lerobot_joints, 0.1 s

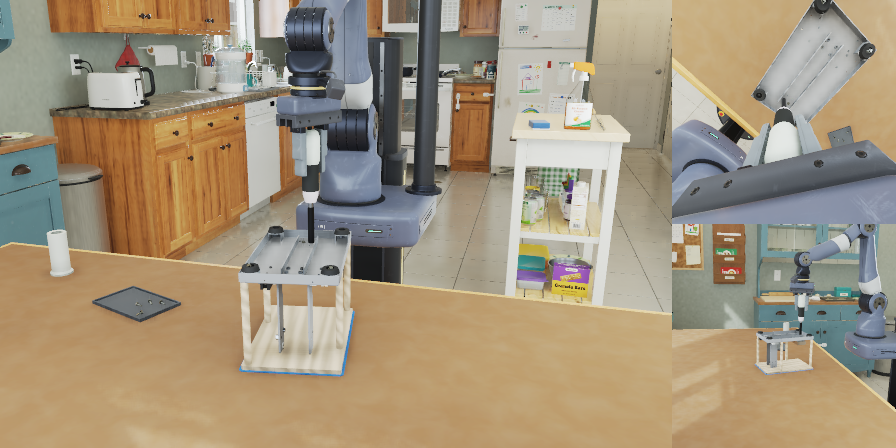R joints -6 18 95 0 68 -60, 439 39 283, -1 -1 -100, 91 -41 0, 35. Torso joints 512. Base. Camera 1422 394 484, -92 -29 -28, -30 95 0
{"j1.pos": -5.9, "j2.pos": 17.8, "j3.pos": 94.7, "j4.pos": -0.4, "j5.pos": 67.6, "j6.pos": -59.6, "grip.pos": 31, "t1.pos": 512.1, "forward.pos": 0.0, "left.pos": 0.0, "turn_left.pos": 0.0}

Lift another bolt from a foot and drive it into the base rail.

{"j1.pos": -6.0, "j2.pos": 18.0, "j3.pos": 94.9, "j4.pos": -0.4, "j5.pos": 67.3, "j6.pos": -59.2, "grip.pos": 1, "t1.pos": 511.7, "forward.pos": 0.0, "left.pos": -0.2, "turn_left.pos": 0.0}
